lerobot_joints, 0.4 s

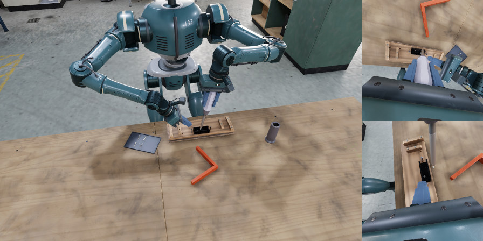R joints 82 37 -104 106 -81 35 -31, 417 6 75, 1 67 -74, 100 0 1, 0. L joints 85 33 -73 100 -87 94 67, 454 83 214, 1 -19 -98, 0 -98 19, 29. Torso joints 345. Base. Camera 1138 -128 819, -70 10 -70, 16 99 -2
{"right_j1.pos": 81.7, "right_j2.pos": 36.6, "right_j3.pos": -103.9, "right_j4.pos": 105.7, "right_j5.pos": -80.9, "right_j6.pos": 35.3, "right_j7.pos": -31.2, "right_grip.pos": 0, "left_j1.pos": 85.3, "left_j2.pos": 33.0, "left_j3.pos": -73.3, "left_j4.pos": 100.5, "left_j5.pos": -87.2, "left_j6.pos": 94.2, "left_j7.pos": 67.3, "left_grip.pos": 27, "t1.pos": 344.7, "forward.pos": 0.0, "left.pos": 0.0, "turn_left.pos": 0.0}

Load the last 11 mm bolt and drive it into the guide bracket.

{"right_j1.pos": 81.0, "right_j2.pos": 32.5, "right_j3.pos": -109.4, "right_j4.pos": 109.8, "right_j5.pos": -94.9, "right_j6.pos": 29.2, "right_j7.pos": -16.0, "right_grip.pos": 0, "left_j1.pos": 88.6, "left_j2.pos": 28.5, "left_j3.pos": -77.5, "left_j4.pos": 102.1, "left_j5.pos": -88.7, "left_j6.pos": 101.5, "left_j7.pos": 73.5, "left_grip.pos": 0, "t1.pos": 342.7, "forward.pos": 0.0, "left.pos": -0.1, "turn_left.pos": 0.0}
